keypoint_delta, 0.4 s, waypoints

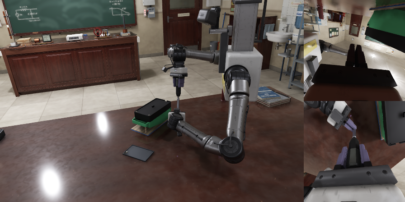R 131 481 1293, -5 97 -24, -66 15 73, 29. L 121 648 1244, 18 22 96, -98 0 19, 5. Base. Camera 779, -2 41 91, 100 6 0

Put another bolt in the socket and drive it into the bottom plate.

R500502500481505521519496479 L500503501485499503514499497 B500500500
